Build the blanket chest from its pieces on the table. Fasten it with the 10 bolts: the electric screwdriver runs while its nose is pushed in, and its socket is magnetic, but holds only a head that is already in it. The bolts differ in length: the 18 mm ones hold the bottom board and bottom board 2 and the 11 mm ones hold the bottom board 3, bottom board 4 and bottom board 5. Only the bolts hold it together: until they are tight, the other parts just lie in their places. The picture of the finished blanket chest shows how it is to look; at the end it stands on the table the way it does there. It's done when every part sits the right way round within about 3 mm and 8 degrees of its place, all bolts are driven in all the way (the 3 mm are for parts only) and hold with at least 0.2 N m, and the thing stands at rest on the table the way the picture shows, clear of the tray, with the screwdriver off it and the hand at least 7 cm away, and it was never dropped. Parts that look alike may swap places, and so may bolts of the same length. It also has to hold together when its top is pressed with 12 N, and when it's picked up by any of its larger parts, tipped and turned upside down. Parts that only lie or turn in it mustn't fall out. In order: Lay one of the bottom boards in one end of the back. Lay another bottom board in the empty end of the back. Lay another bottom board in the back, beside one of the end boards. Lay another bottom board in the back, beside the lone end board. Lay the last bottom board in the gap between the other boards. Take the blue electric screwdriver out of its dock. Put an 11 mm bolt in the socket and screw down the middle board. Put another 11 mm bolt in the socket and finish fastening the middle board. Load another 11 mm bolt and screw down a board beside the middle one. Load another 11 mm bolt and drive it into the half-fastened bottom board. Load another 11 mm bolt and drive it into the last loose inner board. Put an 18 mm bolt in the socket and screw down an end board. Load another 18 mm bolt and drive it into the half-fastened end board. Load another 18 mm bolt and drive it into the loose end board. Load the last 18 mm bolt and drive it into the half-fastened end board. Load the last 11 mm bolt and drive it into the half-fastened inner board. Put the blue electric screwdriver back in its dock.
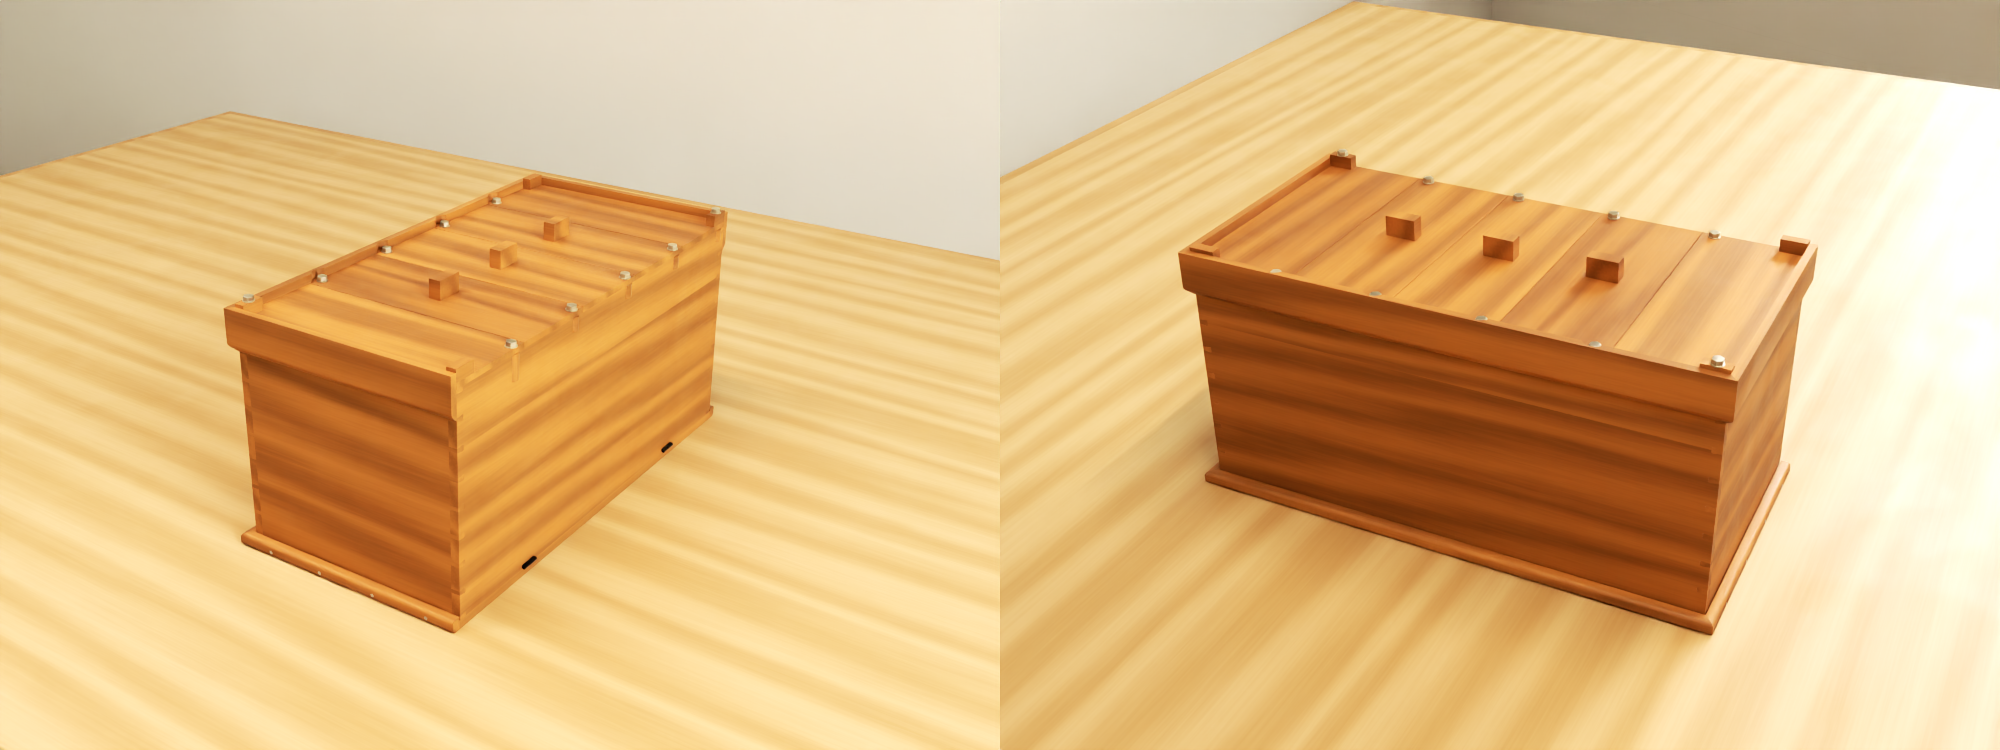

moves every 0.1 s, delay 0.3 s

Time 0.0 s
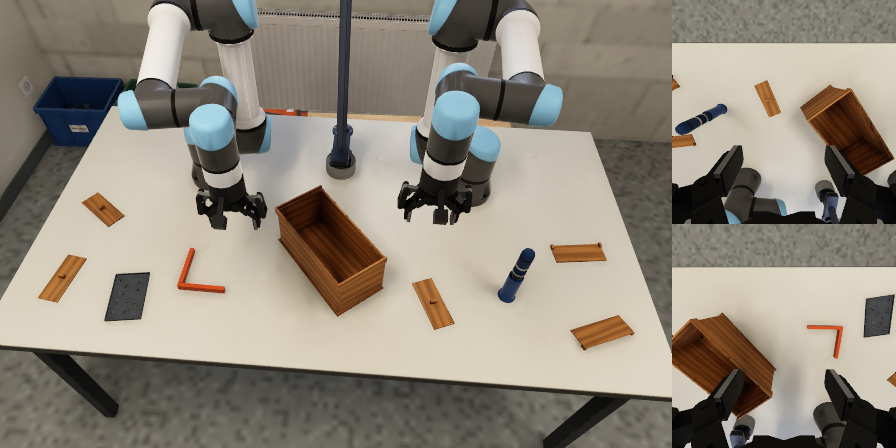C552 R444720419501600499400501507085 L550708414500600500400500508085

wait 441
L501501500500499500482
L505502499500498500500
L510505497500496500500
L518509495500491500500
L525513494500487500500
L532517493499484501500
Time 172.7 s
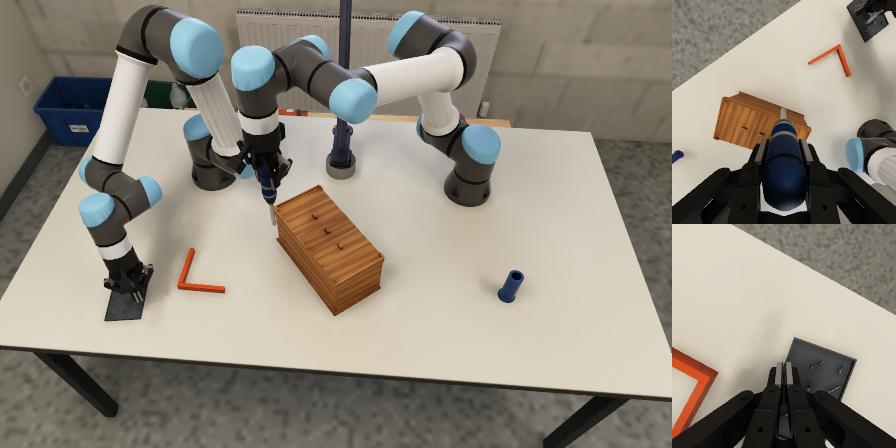C552 R372788414508597479407500464002 L462701437499600500418499557034

R522488506512514502500
R522488506512514501500
R522488505512514501500
R523489504512514500500
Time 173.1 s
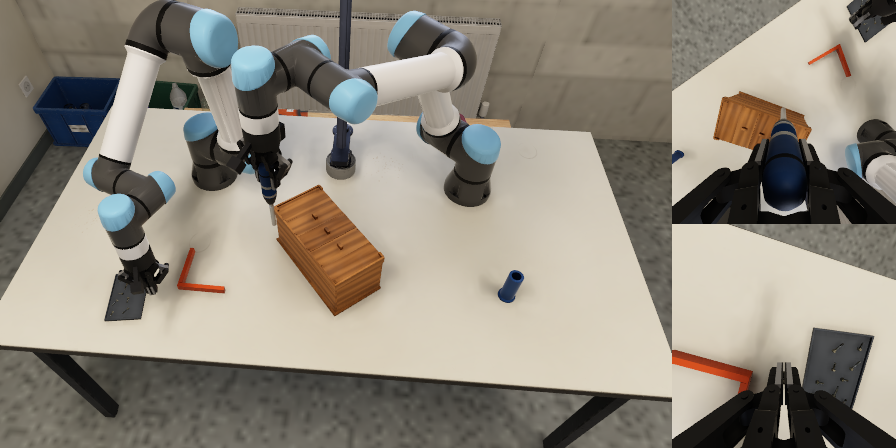C552 R381783417501600494401500485002 L462701437499600500418499557034

R524489505512515499500
R524489505512515498500
R524490505511514497500
R524490505511514497500
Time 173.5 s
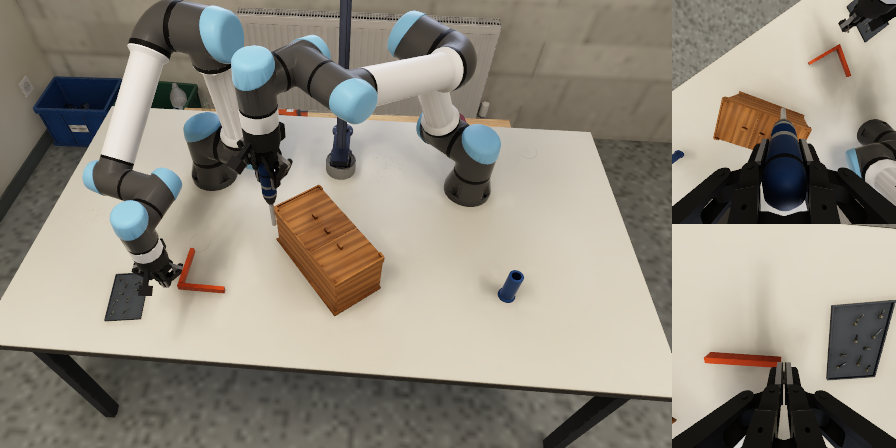C552 R392778419501599512400500507002 L462701437499600500418499557034

R523488505512515496500
R523487504512515495500
R522488504511514495500
R523488505511514494500
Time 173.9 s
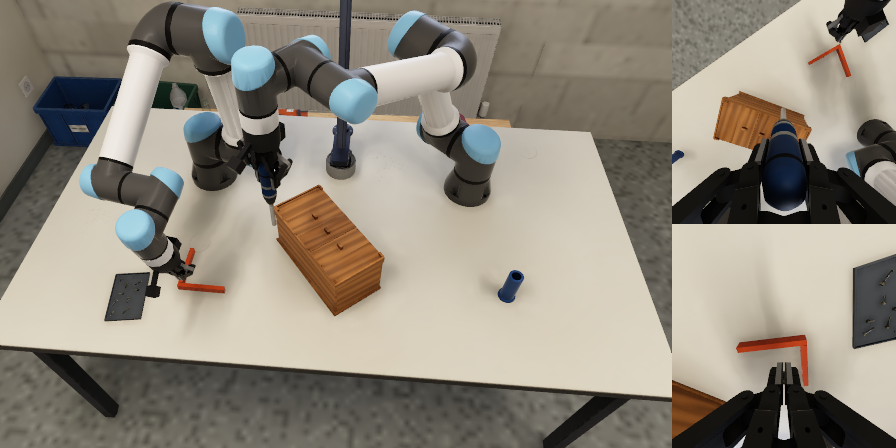C552 R402773422508596527404500528002 L462701437499600500418499557034

R523488505511515494500
R523488505510515493500
R522489506510514492500
R522489505510515492500
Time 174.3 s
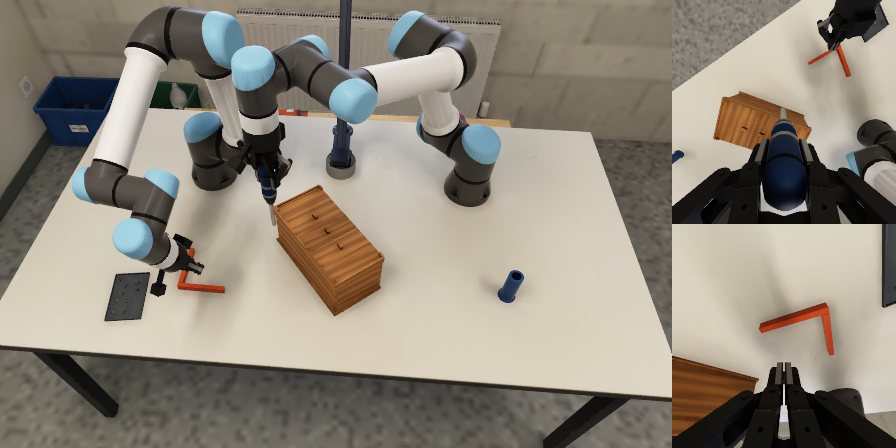C552 R412768424521590539413500549002 L463701437499600500418499557034

R523489502509515492500
R523488501508515491500
R523488502508515490500
R524489503507515490500
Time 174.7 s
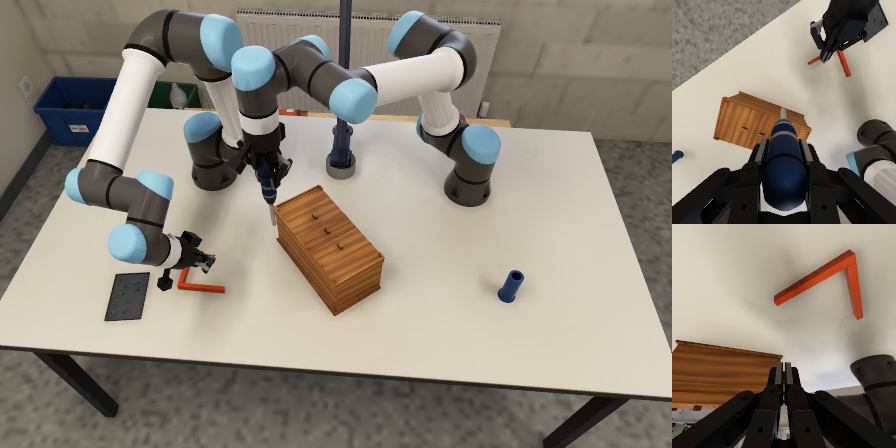C552 R422763426539581544425500566002 L463701437499600500418499557034

R523488503507515490500
R523488502506515489500
R524487501505515489500
R530488504505515489500
